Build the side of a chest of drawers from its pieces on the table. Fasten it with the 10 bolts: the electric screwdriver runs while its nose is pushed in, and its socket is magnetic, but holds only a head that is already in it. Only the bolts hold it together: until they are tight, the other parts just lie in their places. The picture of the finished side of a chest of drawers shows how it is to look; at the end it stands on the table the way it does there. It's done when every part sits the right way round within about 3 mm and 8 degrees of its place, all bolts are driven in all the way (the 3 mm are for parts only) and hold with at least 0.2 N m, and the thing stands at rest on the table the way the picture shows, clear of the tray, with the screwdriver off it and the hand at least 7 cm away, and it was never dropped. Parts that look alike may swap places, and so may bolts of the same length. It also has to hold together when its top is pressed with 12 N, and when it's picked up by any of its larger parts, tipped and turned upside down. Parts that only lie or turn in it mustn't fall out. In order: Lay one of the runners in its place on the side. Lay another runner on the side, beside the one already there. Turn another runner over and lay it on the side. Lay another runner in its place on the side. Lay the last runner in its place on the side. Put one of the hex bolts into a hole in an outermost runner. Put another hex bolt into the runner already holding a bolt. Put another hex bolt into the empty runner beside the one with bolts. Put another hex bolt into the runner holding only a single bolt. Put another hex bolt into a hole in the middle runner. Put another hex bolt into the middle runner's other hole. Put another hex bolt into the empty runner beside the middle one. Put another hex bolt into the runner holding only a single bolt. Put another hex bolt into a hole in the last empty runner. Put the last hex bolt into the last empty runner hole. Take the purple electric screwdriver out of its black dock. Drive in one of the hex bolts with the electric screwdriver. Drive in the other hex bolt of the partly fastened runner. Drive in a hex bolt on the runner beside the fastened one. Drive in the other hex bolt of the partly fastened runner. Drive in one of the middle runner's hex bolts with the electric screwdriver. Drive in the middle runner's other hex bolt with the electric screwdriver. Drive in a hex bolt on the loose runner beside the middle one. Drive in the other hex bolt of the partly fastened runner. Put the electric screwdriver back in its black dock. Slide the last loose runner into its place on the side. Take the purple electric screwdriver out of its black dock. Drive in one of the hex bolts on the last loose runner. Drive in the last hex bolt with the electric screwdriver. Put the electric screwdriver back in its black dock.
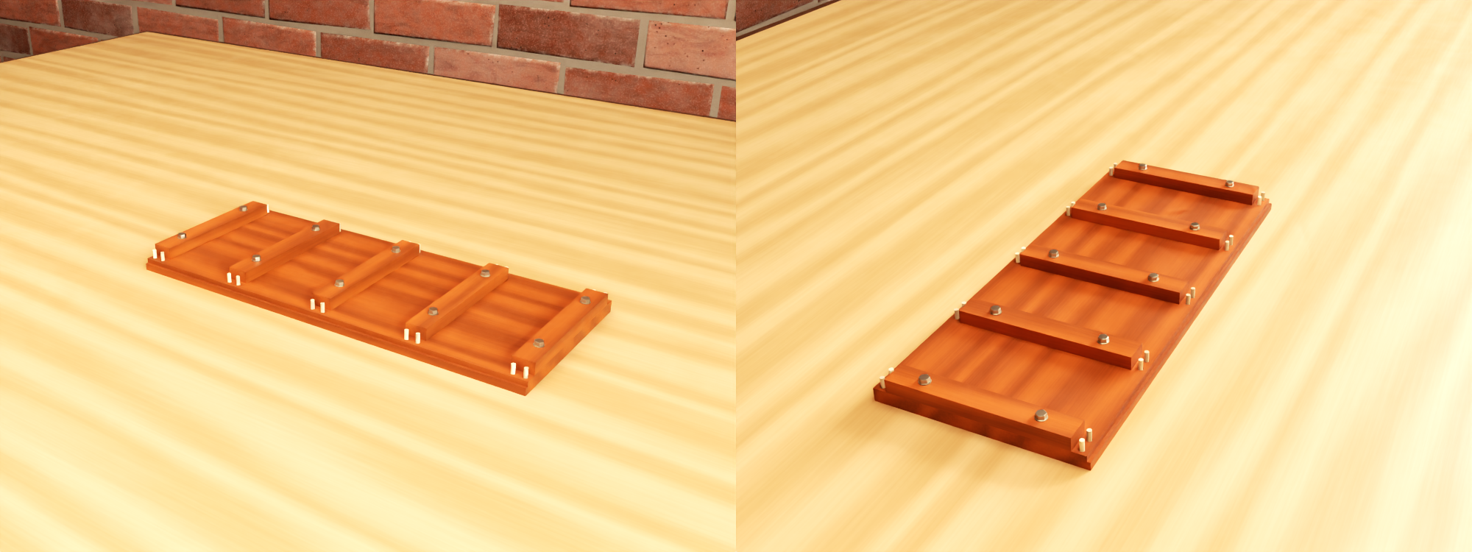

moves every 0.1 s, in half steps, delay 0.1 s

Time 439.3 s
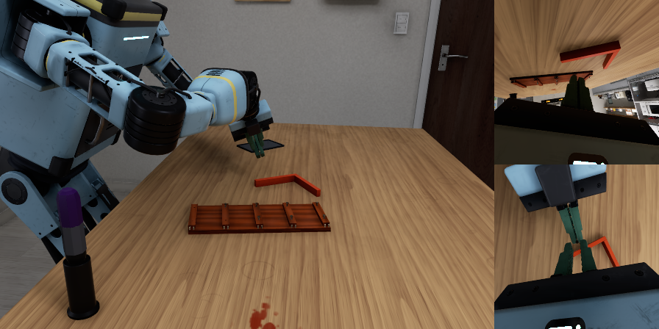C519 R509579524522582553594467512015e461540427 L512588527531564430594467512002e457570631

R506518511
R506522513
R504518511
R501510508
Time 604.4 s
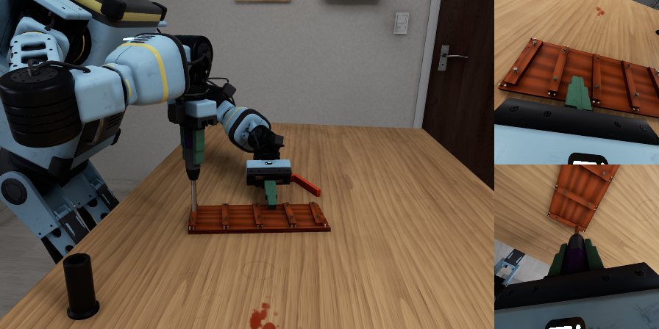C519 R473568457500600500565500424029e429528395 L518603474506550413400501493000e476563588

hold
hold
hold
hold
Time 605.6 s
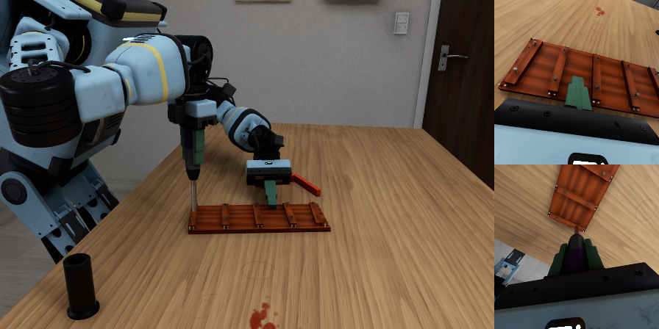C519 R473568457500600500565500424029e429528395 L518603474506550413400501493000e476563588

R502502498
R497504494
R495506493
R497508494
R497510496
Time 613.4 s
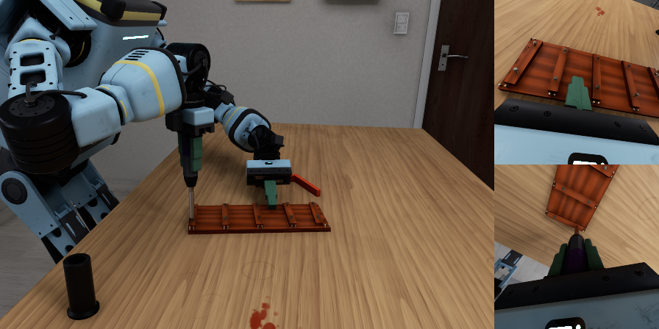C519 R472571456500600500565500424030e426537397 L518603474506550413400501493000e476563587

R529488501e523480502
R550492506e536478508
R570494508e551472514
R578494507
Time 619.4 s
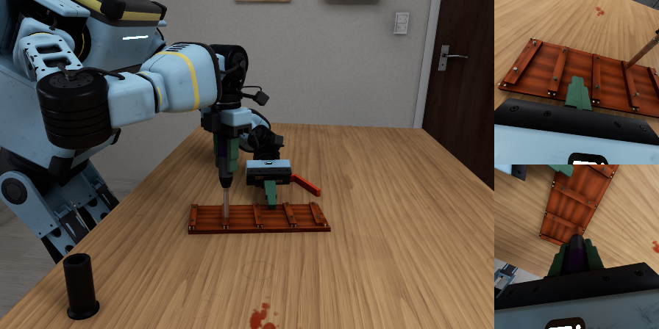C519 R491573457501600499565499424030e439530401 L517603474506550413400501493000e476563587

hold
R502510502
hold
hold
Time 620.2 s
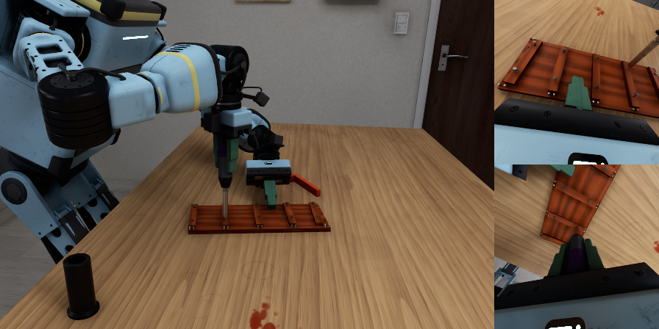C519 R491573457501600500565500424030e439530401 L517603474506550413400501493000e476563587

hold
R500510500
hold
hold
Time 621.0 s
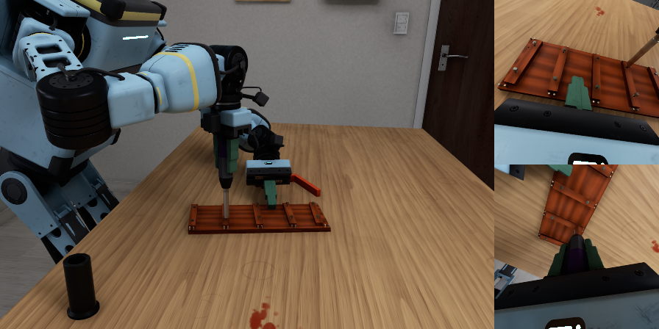C519 R491573456500600499565499424030e439530401 L517603474506550413400501493000e476563587

hold
hold
R502510498
hold
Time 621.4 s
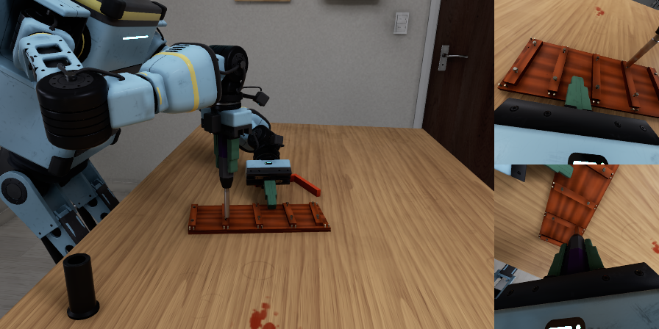C519 R491573457501600499565499424030e439530401 L517603474506550413400501493000e476563587

hold
hold
hold
hold
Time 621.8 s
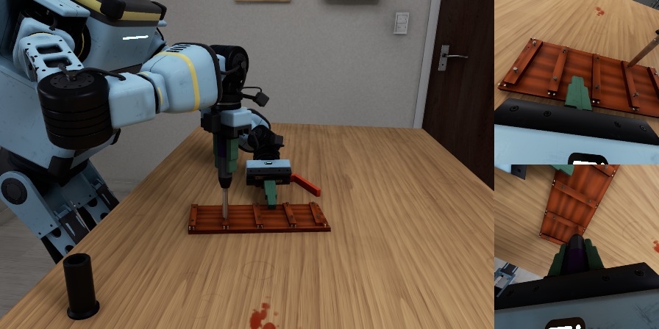C519 R491573457501600500565499424030e439530401 L517603474506550413400501493000e476563587

R500512498
hold
hold
hold
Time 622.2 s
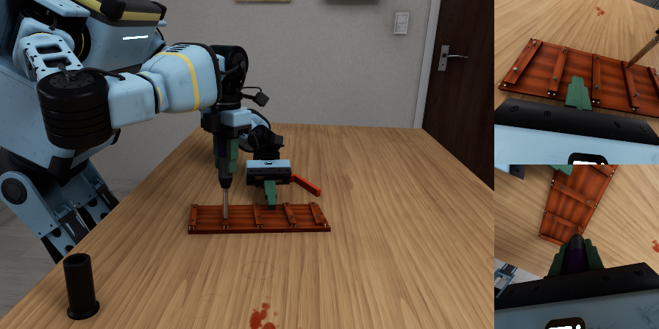C519 R490573457500600499565500424030e439530401 L517603474506550413400501493000e476563587

hold
R502510498
hold
hold
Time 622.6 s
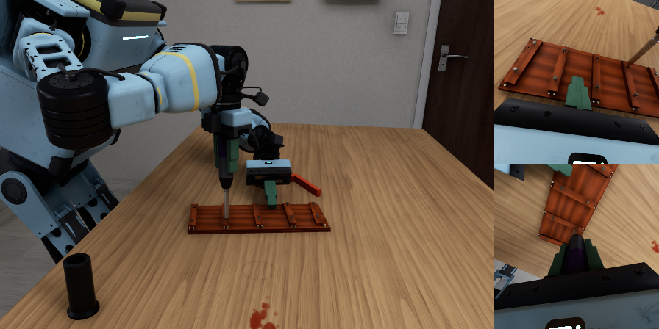C519 R491573457500600499565499424030e439530401 L517603474506550413400501493000e476563587

hold
hold
hold
hold
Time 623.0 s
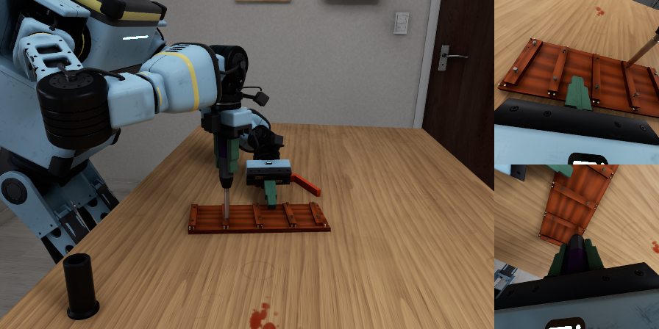C519 R491573457501600499565499424030e439530401 L517603474506550413400501493000e476563587

R500512502
hold
hold
R502510498
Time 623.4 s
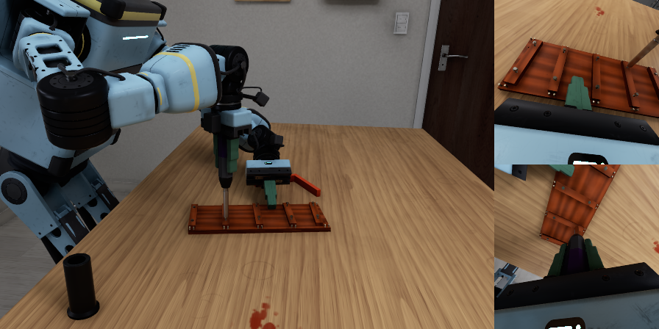C519 R491573457501600500565499424030e439530401 L517603474506550413400501493000e476563587

hold
hold
hold
hold
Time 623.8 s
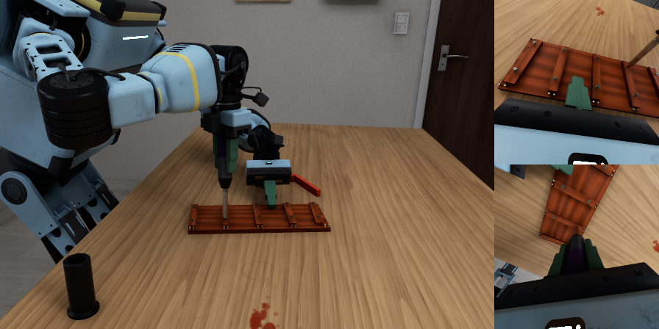C519 R491573457500600500565500424030e439530401 L517603474506550413400501493000e476563587

hold
hold
Re491614544
hold
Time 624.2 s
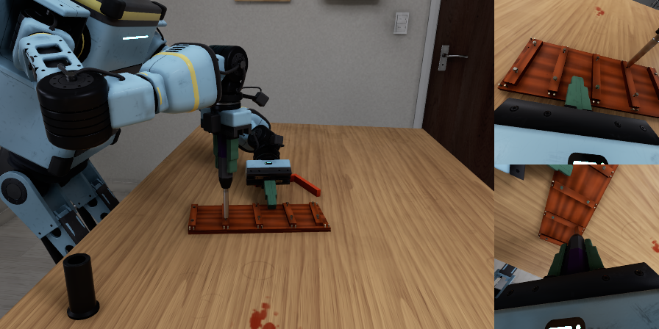C519 R491573457500600498566499425030e439535403 L517603474506550413400501493000e476563587

hold
hold
hold
hold
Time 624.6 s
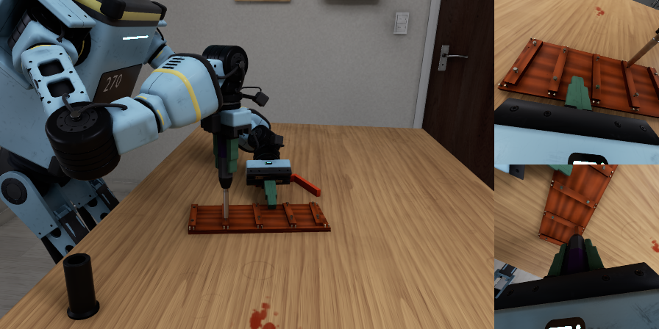C519 R490573457500600499565499424030e438544407 L517603474506550413400501493000e476563587

hold
hold
hold
hold
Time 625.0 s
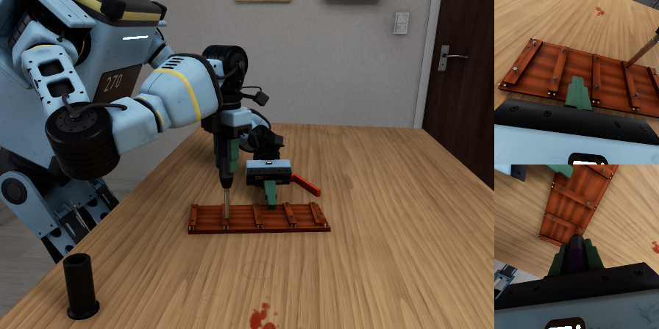C519 R491573457501600499565499424030e438544407 L517603474506550413400501493000e476563587

hold
hold
hold
hold
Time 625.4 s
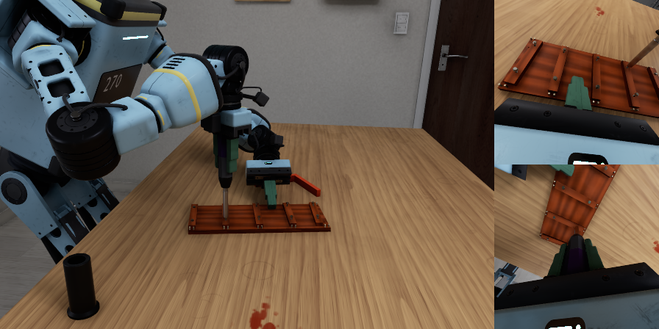C519 R491573457501600500565499424030e438544407 L517603474506550413400501493000e476563587

hold
hold
hold
hold
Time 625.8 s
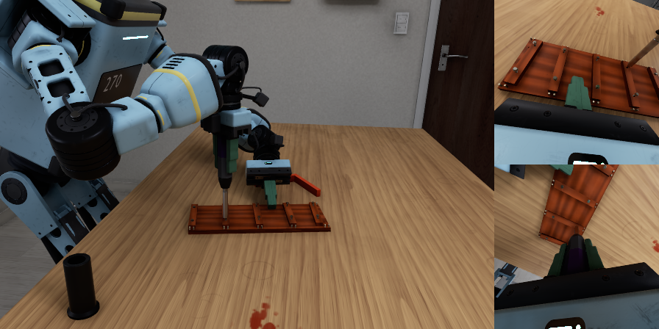C519 R490573457500600500566500424030e438544407 L517603474506550413400501493000e476563587

hold
hold
hold
hold
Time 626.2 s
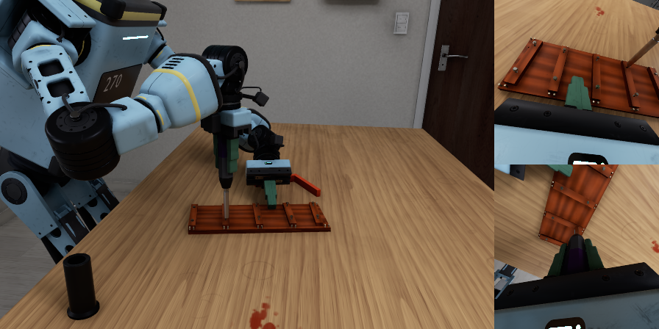C519 R491573457500600499565499424030e438544407 L517603474506550413400501493000e476563587

hold
hold
hold
hold
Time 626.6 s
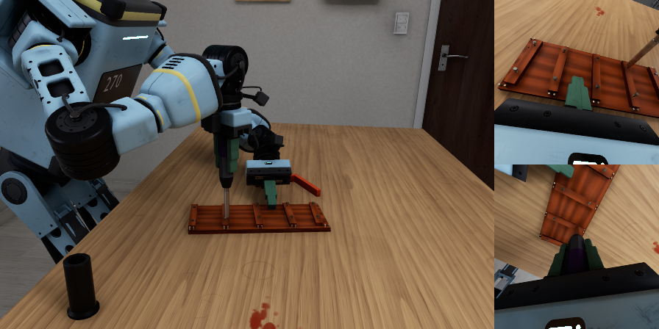C519 R491573457502600499565498424030e438544407 L517603474506550413400501493000e476563587

hold
hold
hold
hold
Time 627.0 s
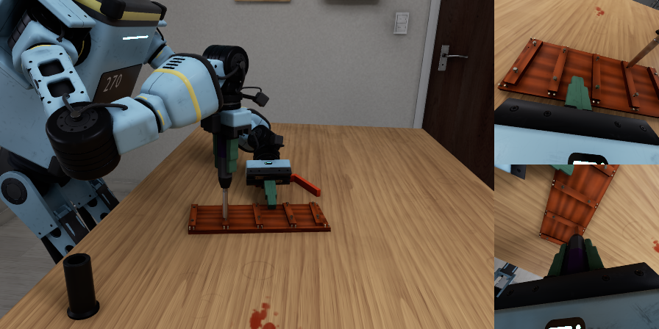C519 R491573457500600500565500424030e438544407 L517603474506550413400501493000e476563587

hold
hold
hold
hold
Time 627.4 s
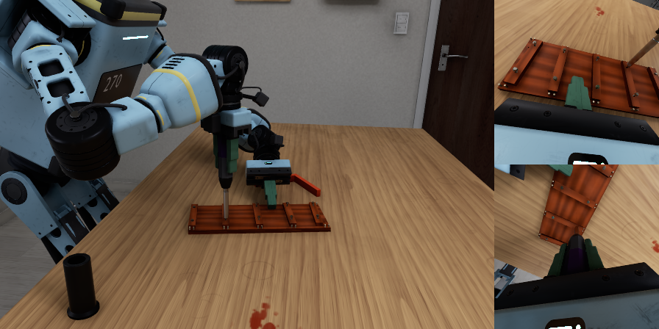C519 R491573457500600499565499424030e438544407 L517603474506550413400501493000e476563587

hold
hold
hold
hold
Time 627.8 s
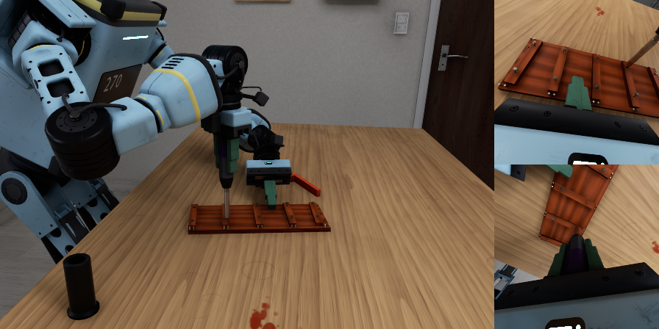C519 R491573457501600499565499424030e438544407 L517603474506550413400501493000e476563587

R502512502
hold
hold
R500510498
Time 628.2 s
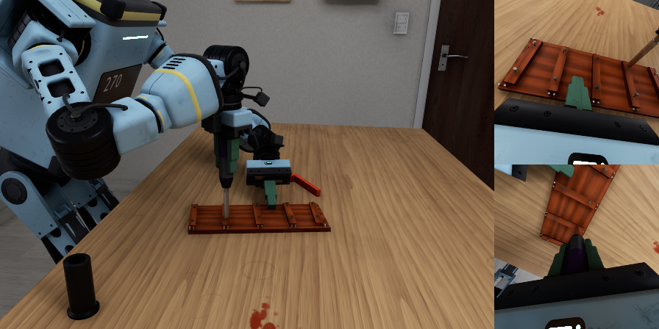C519 R491573457501600500565499424030e438544407 L517603474506550413400501493000e476563587

R496510501
R498512500
hold
R504510497
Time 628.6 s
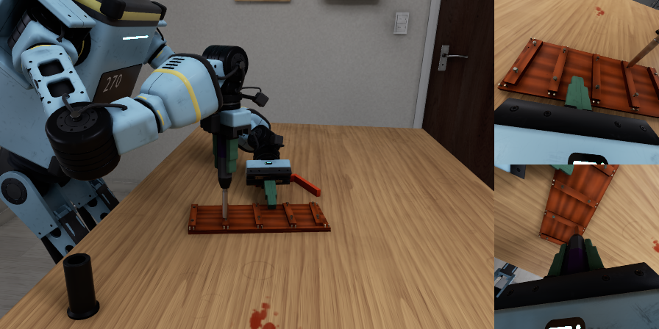C519 R490573457500600500566500424030e438544407 L517603474506550413400501493000e476563587

R506510497
hold
R500512502
hold
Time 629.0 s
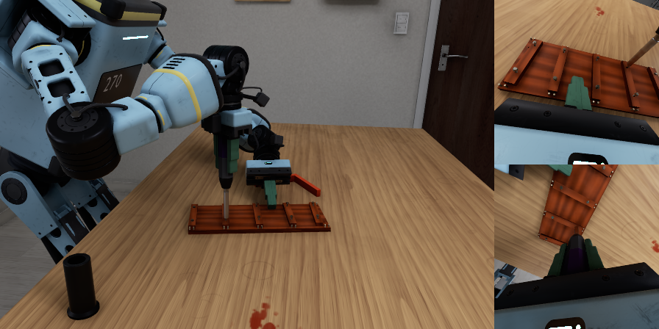C519 R491573456500600499565499424030e438544407 L517603474506550413400501493000e476563587

hold
hold
R502510498
hold
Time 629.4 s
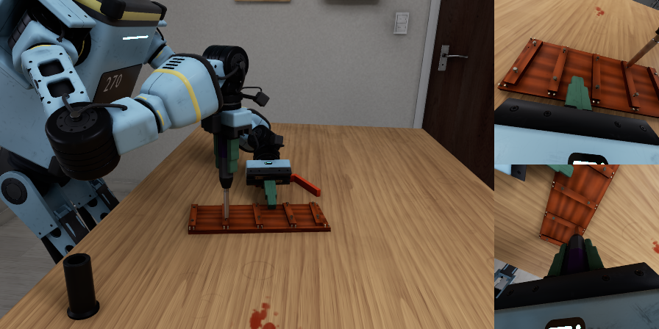C519 R491573457501600499565499424030e438544407 L517603474506550413400501493000e476563587

hold
hold
hold
R502512498
